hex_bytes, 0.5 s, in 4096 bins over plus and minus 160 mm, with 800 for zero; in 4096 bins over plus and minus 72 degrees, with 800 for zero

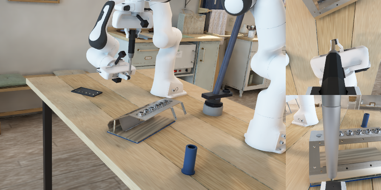R -41 422 1545, 73 22 -65, -67 0 -75, 0. L -31 218 1537, 0 100 1, -84 0 -55, 28. Camera 595, 3 31 95, 100 -8 0

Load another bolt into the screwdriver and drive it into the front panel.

7B97FA6CC800800800CFF8AD82377C800800800FFF
